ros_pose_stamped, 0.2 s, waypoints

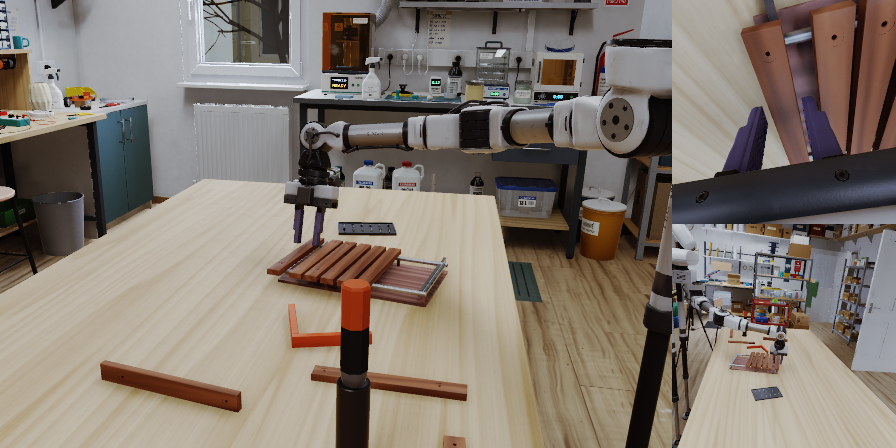R 800 -338 56, 5 25 -97, -98 22 0, 33. Base. Camera 533 957 494, 15 -94 -29, -99 -16 1
pose: {position: {x: 0.8002, y: -0.3376, z: 0.0561}, orientation: {x: -0.621, y: 0.773, z: 0.083, w: 0.102}}
gripper: {position: 0.0335}
base: {forward: 0.0000, left: 0.0000, turn_left: 0.000}

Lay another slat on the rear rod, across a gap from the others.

pose: {position: {x: 0.8018, y: -0.3357, z: 0.0630}, orientation: {x: -0.661, y: 0.741, z: 0.081, w: 0.091}}
base: {forward: -0.0003, left: 0.0008, turn_left: 0.000}
